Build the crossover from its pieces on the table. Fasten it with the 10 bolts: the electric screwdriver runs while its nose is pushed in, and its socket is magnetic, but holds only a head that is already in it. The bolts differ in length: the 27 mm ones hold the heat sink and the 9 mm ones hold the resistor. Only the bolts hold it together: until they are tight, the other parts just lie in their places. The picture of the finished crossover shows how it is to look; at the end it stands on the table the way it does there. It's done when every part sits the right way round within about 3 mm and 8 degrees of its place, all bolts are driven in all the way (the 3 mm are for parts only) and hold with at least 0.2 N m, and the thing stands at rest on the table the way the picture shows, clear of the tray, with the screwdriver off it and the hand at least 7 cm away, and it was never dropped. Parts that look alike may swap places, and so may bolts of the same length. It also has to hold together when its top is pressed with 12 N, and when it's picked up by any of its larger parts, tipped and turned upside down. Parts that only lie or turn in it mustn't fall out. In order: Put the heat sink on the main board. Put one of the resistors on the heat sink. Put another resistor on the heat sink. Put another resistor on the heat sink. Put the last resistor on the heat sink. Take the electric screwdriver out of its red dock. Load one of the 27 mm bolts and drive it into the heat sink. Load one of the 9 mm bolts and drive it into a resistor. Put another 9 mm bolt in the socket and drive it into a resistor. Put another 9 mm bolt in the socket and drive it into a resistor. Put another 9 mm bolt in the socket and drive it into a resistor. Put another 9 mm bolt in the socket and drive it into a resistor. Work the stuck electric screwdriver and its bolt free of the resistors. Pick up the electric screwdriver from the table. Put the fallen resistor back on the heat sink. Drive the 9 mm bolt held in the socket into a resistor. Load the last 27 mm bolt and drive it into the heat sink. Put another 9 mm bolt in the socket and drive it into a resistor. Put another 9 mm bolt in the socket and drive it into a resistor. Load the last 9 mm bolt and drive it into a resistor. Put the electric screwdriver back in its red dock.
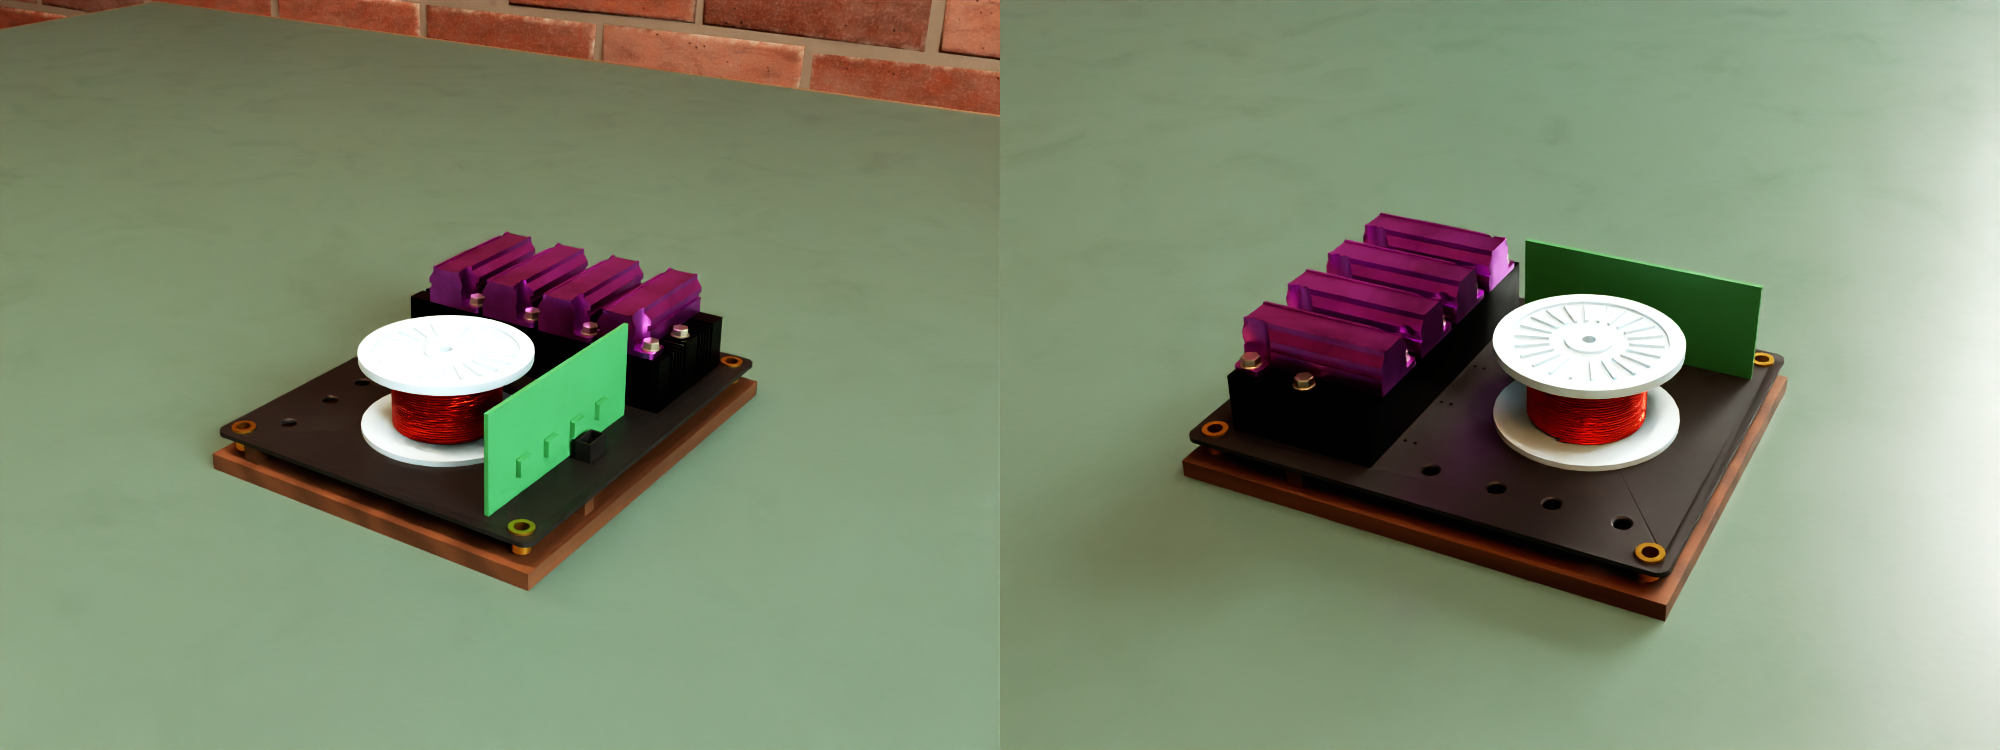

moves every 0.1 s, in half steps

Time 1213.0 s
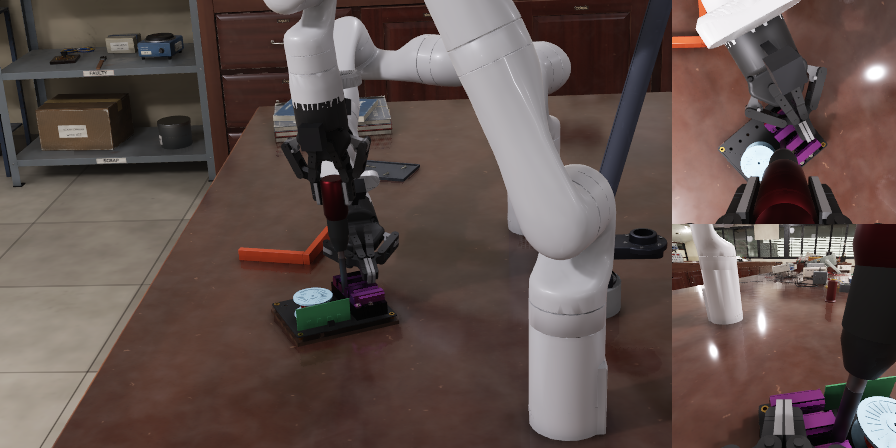C522 R501675643515530406401499484000e499620790 L489642641508599507594494466037e520525578

hold
hold
hold
R498542502 L492468503
R498540502 L495472505
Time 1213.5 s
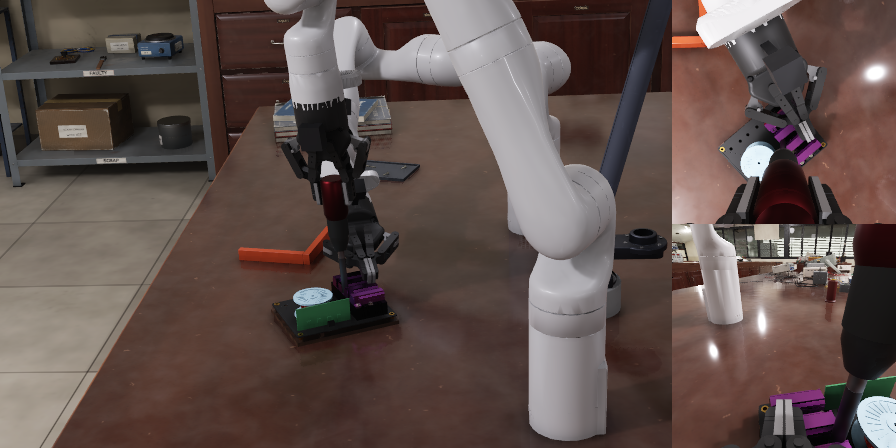C522 R501675643515530406401499484000e499620790 L489642641508599507594494466037e520525578

R497538505 L497474505
R497536505 L499476504
R495534505 L501480504503500504500
R495532505 L503482506
hold
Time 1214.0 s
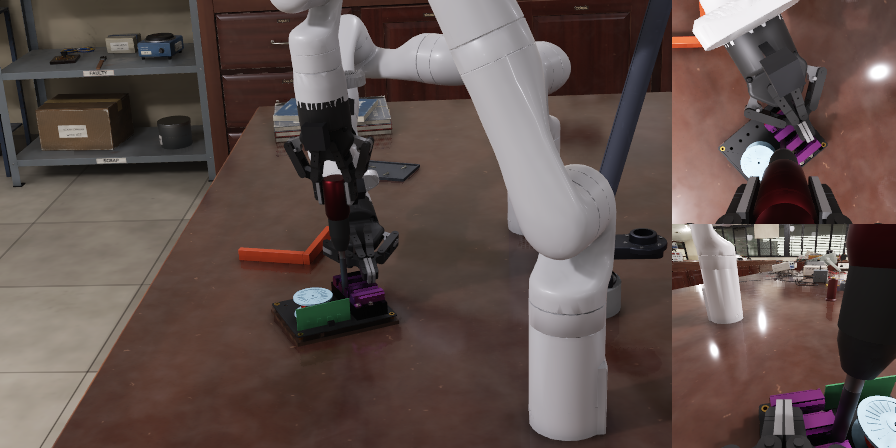C522 R501675643515531406401500484000e498619789 L490642641507600507594496466037e522524578

hold
hold
hold
hold
hold
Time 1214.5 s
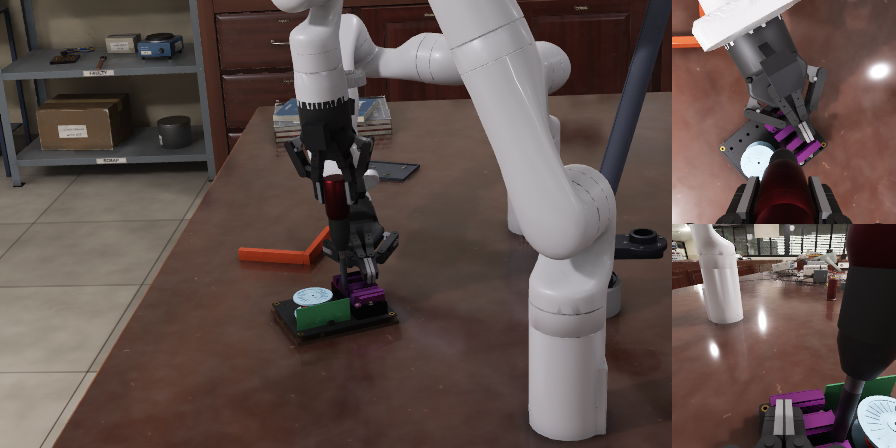C522 R501675643515531406401500484000e498619789 L490642641507600506594496466037e522524578

hold
hold
hold
hold
hold
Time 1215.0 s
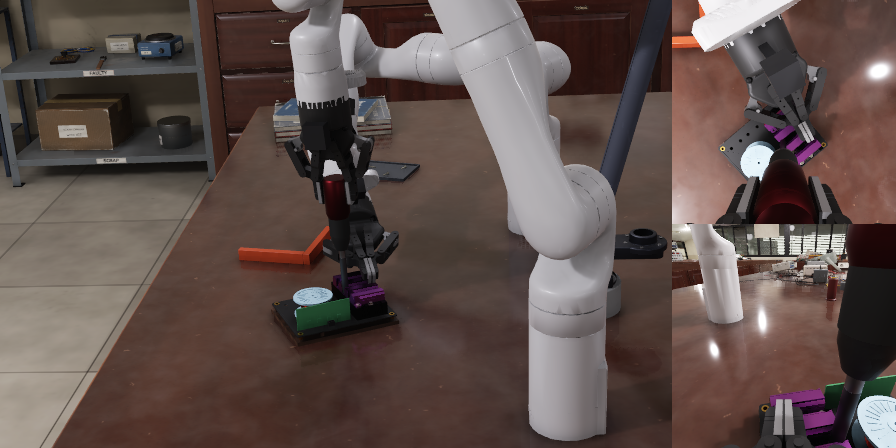C522 R501675643515531406401500484000e498619789 L490642642506600506594496466037e522525578

hold
hold
hold
L500484502502500502500
L502486502503500504500
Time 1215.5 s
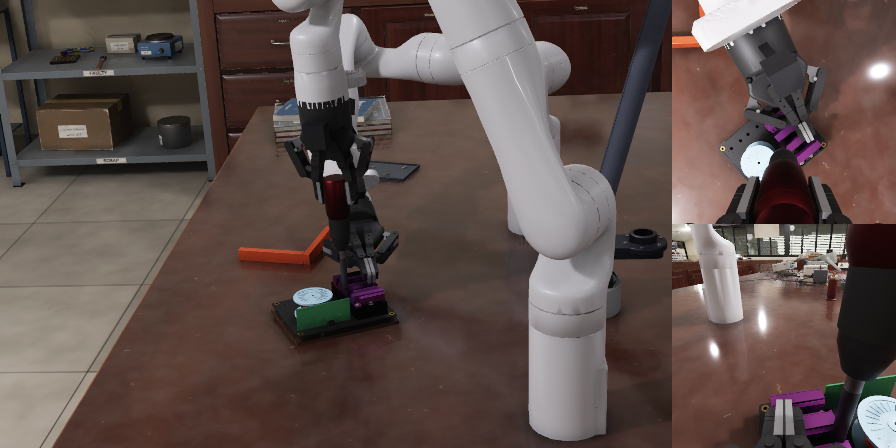C522 R501675643515531406401500484000e498619789 L490642642506600506594496466037e522524578

L502490502501500508500
L502492502499500508500
L500492500501500508500
hold
hold
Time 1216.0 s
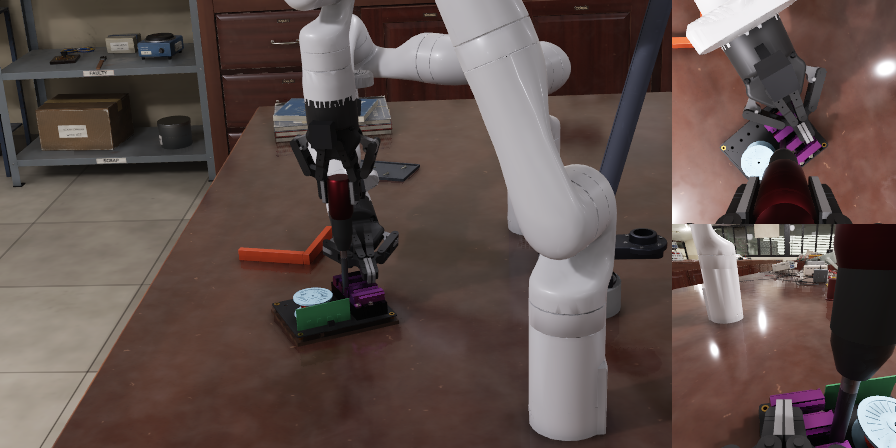C522 R501675643515531406401500484000e498619789 L492642642503600506594499466037e524524578

hold
hold
hold
L494492499501500504500
hold
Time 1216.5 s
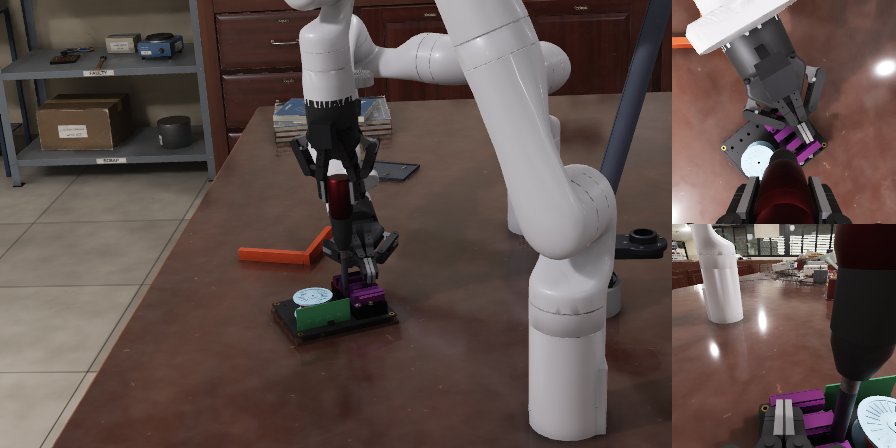C522 R501675643515531406401500484000e498619789 L492642642503600506594499466037e524524578

hold
hold
hold
hold
hold
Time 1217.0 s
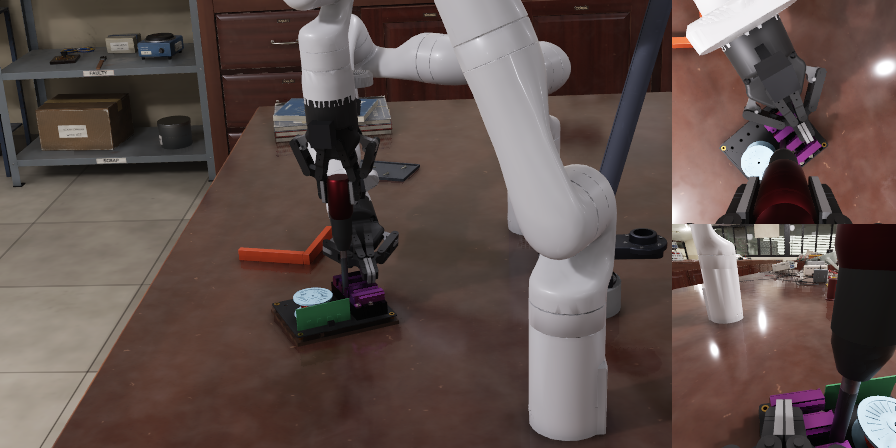C522 R501675643515531406401500484000e498619789 L491642642503600506594499466037e524524579

L493494497
L493496495
hold
hold
hold
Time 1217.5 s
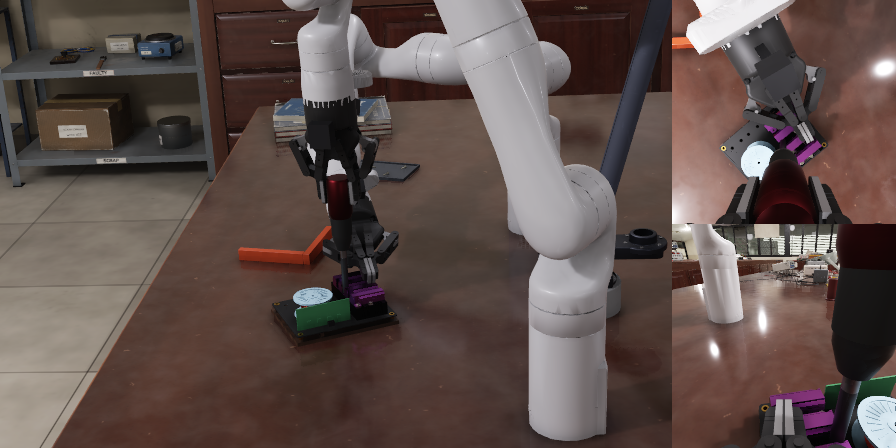C522 R501675643515531406401500484000e498619789 L491642642504600506594499466037e524524578

hold
hold
hold
hold
hold
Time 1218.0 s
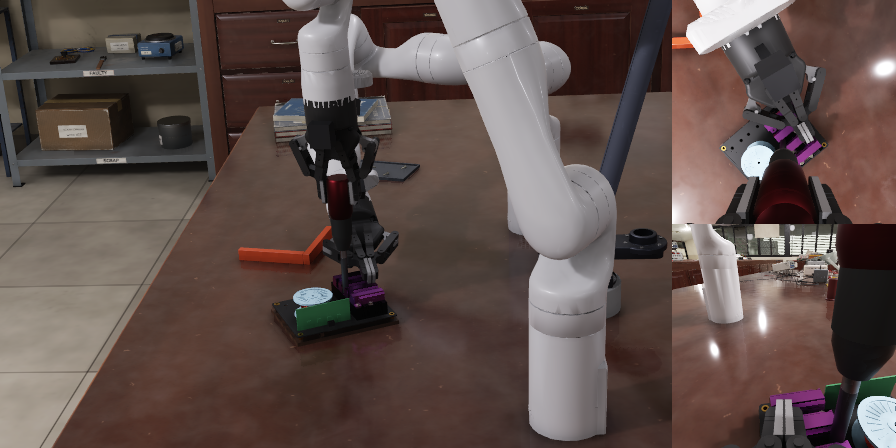C522 R501675643516531406401500484000e498619789 L491642642504600506594499466037e524524578

hold
hold
hold
hold
hold
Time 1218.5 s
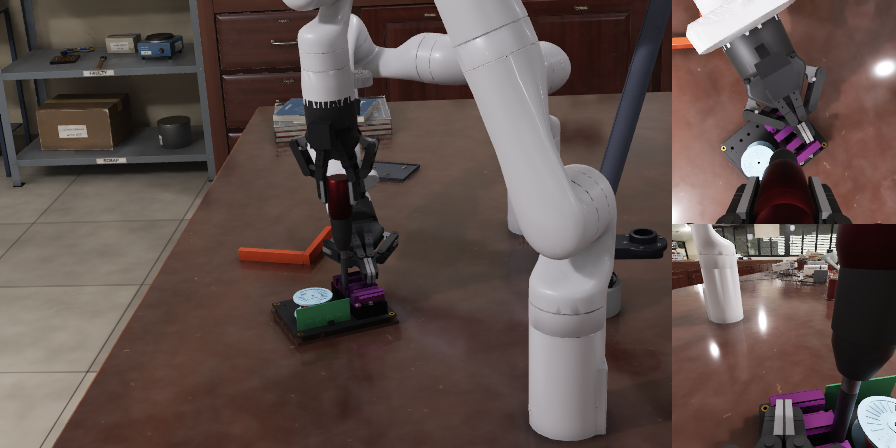C522 R501675643516531406401500484000e498619789 L491642642504600506594499466037e524524578

hold
hold
hold
hold
hold
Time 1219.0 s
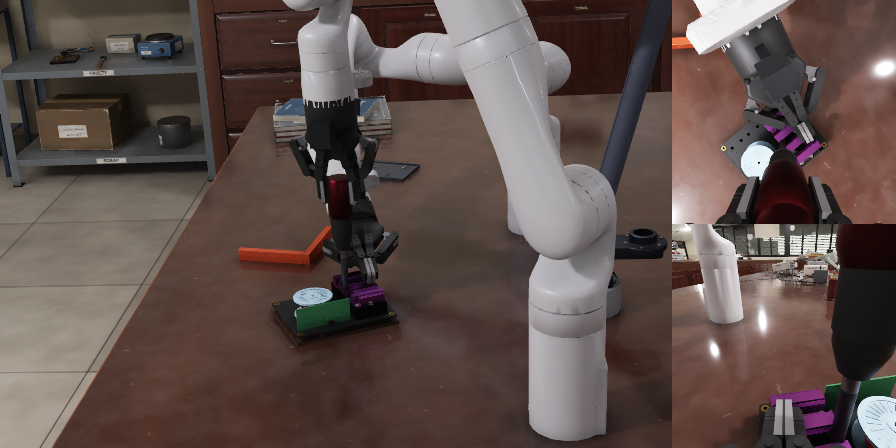C522 R501675643516531406401500484000e498619789 L491642642504600506594499466037e524524578

hold
hold
hold
hold
hold
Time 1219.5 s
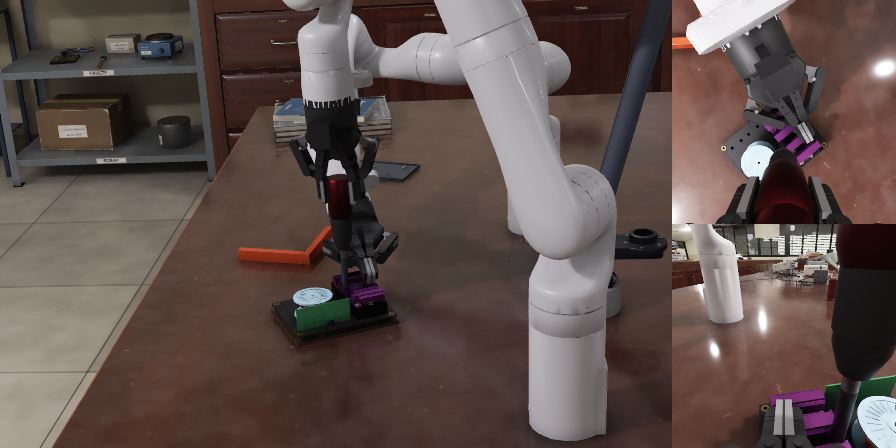C522 R501675643516531406401500483000e498619789 L491642642504600506594499466037e524524578

hold
hold
hold
hold
hold
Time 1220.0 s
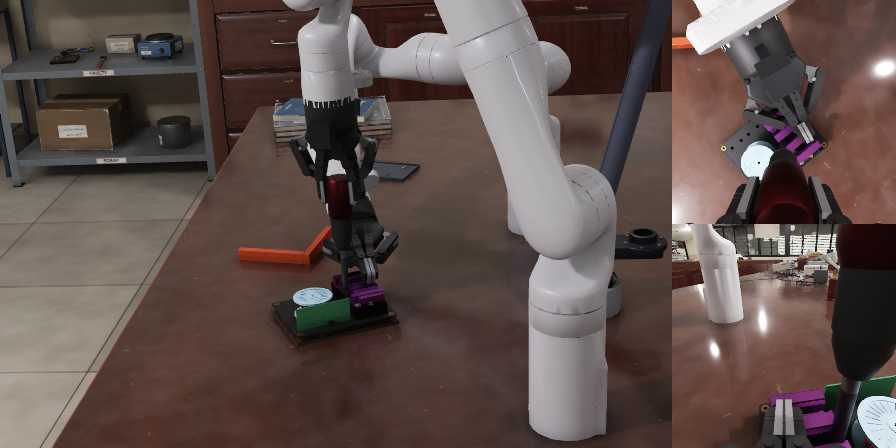C522 R501675643516531406401500483000e498619789 L491642642504600506594499466037e524524578

hold
hold
hold
hold
hold
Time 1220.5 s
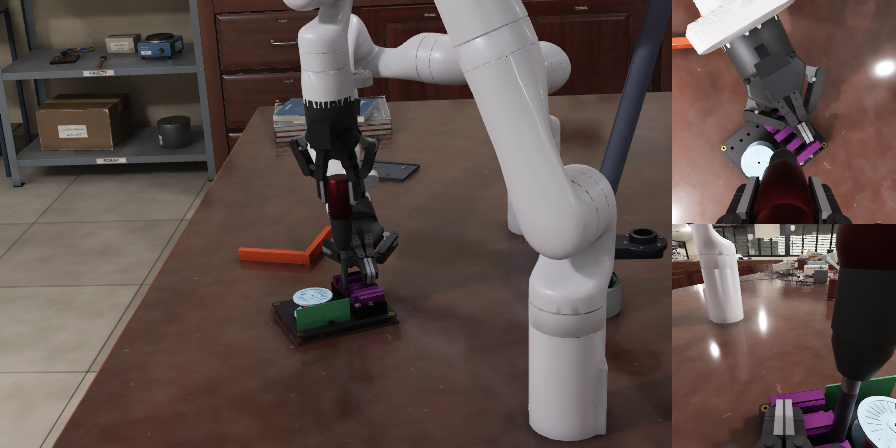C522 R501675643516531406401500483000e498619789 L491642642504600506594499466037e524524578

hold
hold
hold
hold
L493500497
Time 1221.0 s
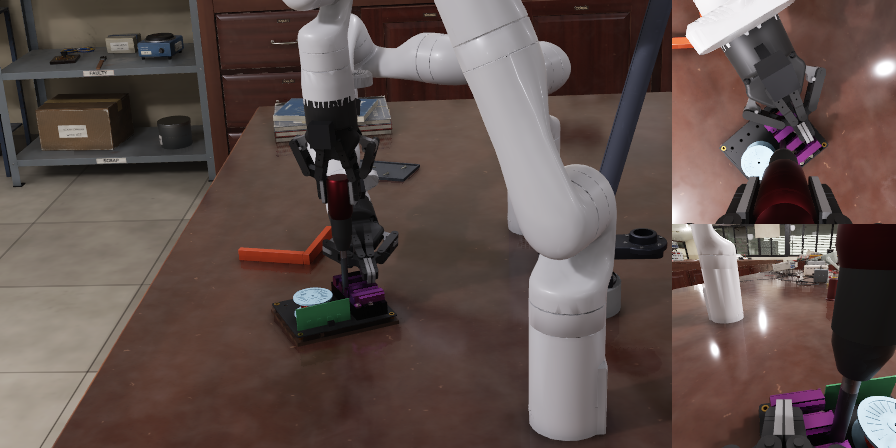C522 R501675643516531406401500483000e498619789 L491642642504600506594499466037e524524578

L493504495
L495510495
L495514495
L497520494
L497522494
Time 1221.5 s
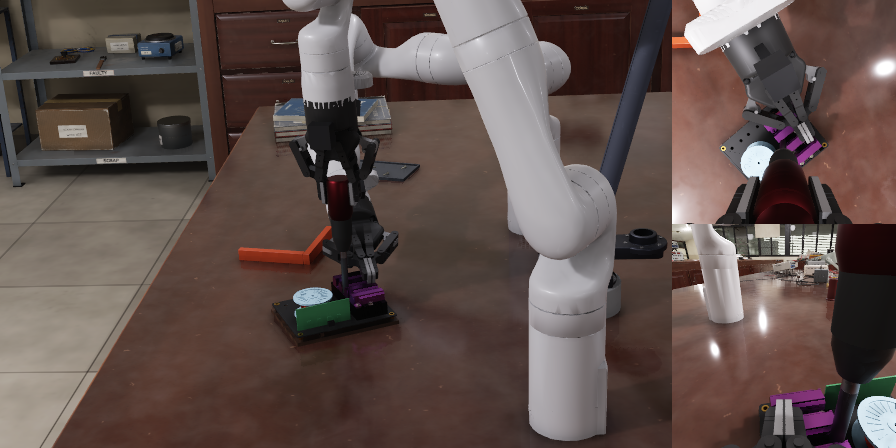C522 R501675643516531406401500483000e498619789 L491643642503600506594499466037e524524579

hold
hold
L495516495
hold
hold
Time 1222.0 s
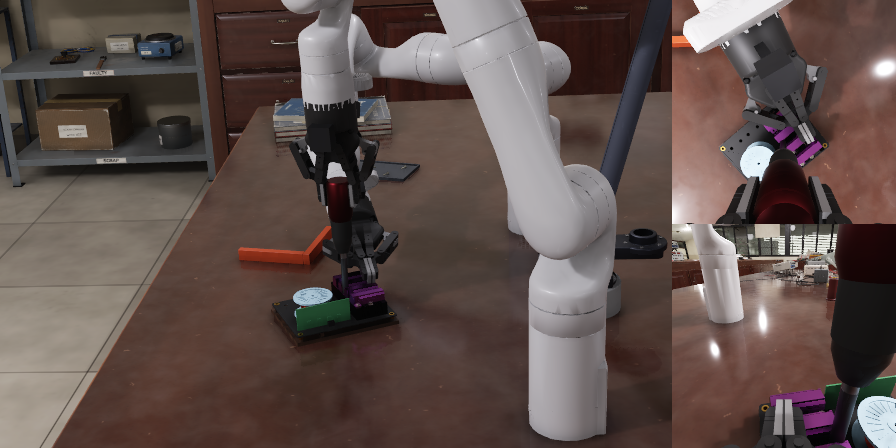C522 R501675643516531406401500483000e498619789 L491643642504600506594499467037e523524579

hold
hold
hold
hold
hold
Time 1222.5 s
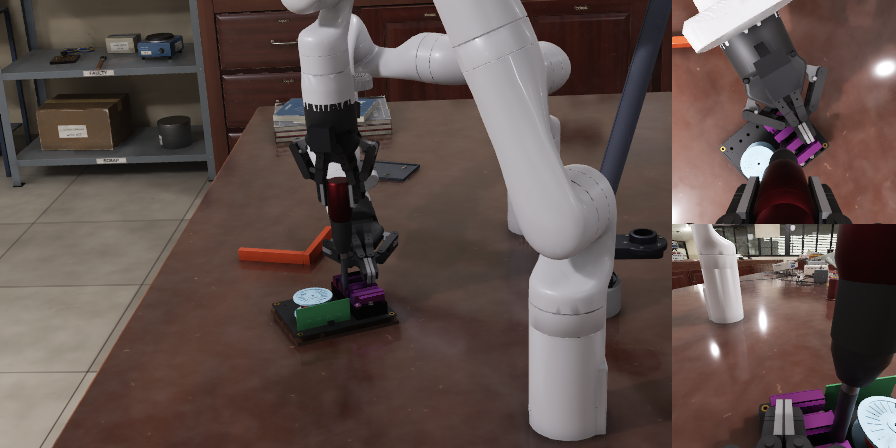C522 R501675643516531406401500483000e498619789 L491643642504600506594499466037e523524579

hold
hold
hold
hold
hold
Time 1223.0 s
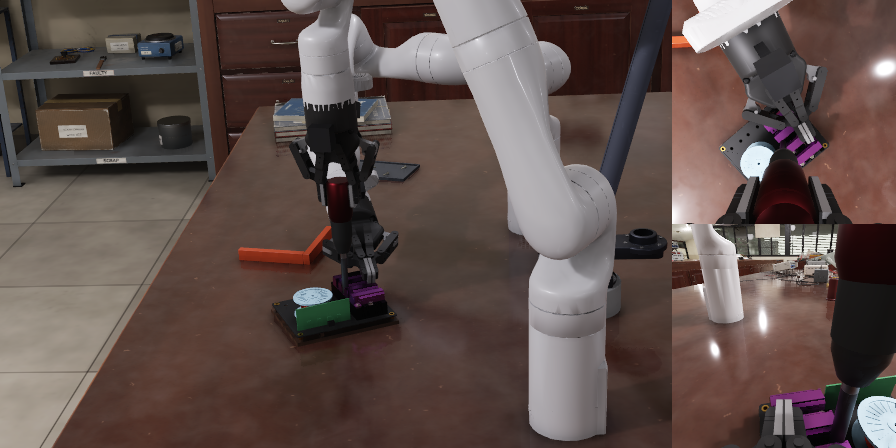C522 R501675643516531406401500483000e498619789 L491643642503600506594499466037e523524579

hold
hold
hold
hold
L497512496
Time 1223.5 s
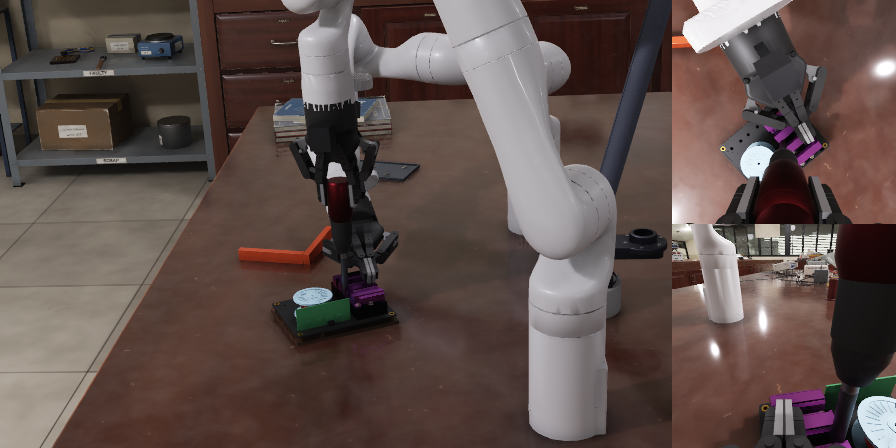C522 R501675643516531406401500483000e498619789 L491643642503600506594499466037e524524579

L497508496
L495504497
L495500497
L495498497
L495496497
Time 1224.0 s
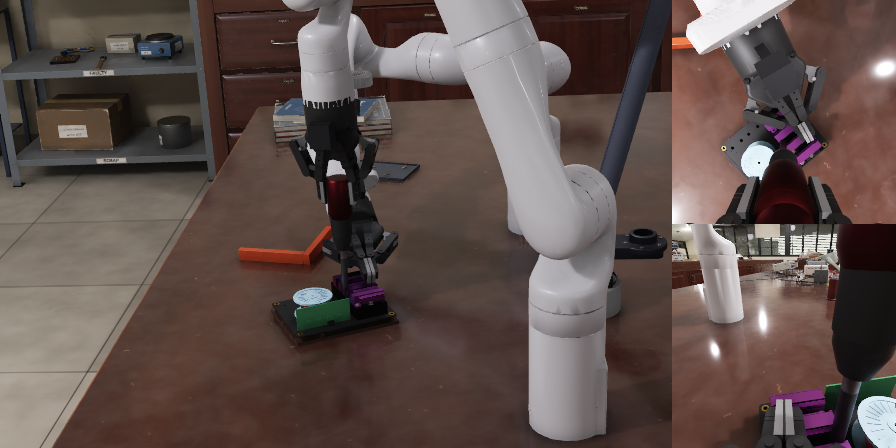C522 R501675643516531406401500483000e498619789 L491642642504600506594499466037e524524578

hold
hold
hold
hold
hold
